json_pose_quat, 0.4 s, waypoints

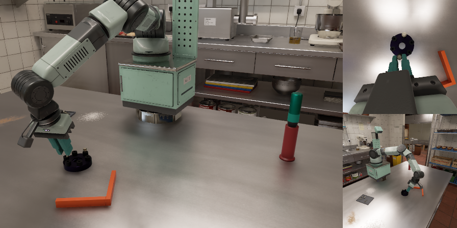R 519 -32 75, -39 -9 -92, -26 97 2, 13. Camera 1084 568 480, -84 -40 -36, -42 91 0
{"arm": {"position": [0.519, -0.032, 0.075], "rotation": [0.205, 0.130, -0.970, 0.018], "gripper": 0.013}}

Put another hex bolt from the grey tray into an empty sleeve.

{"arm": {"position": [0.519, -0.032, 0.069], "rotation": [0.212, 0.122, -0.969, 0.015], "gripper": 0.000}}
